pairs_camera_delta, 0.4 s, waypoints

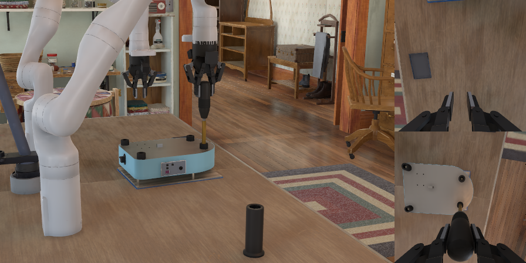R 22 -131 1765, -1 97 24, 89 -10 45, 37. L -214 -150 2151, 0 97 24, -94 8 -33, 24. Camera 565, 1 -97 -24

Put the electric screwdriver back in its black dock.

R: position x=+0 y=+10 z=+1 rotation rx=+0.1 ry=+0.1 rz=+0.0 grip=-10 | L: position x=+0 y=+0 z=+0
